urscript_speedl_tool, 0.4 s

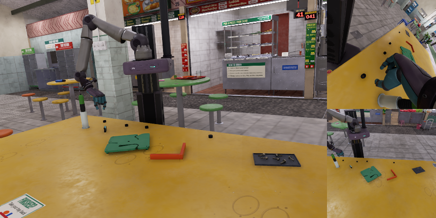R -428 316 1591, 0 100 -1, 91 -1 -41, 21, tips 15 22 124, 15 72 125, 6 44 74, -10 40 66, -21 39 59. Base. Camera 421, -2 22 98, 100 8 0

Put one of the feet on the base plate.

speedl(in_tool([0.020, -0.007, 0.114, 0.00, 0.00, -0.14]), a=5)
rq_move(199)
set_thumb([0.000, 0.000, 0.000])
set_index([0.000, 0.000, 0.000])
set_middle([0.000, 0.000, 0.000])
set_ring([0.000, 0.000, 0.000])
set_little([0.000, 0.000, 0.000])
set_base([0.000, 0.000, 0.000])
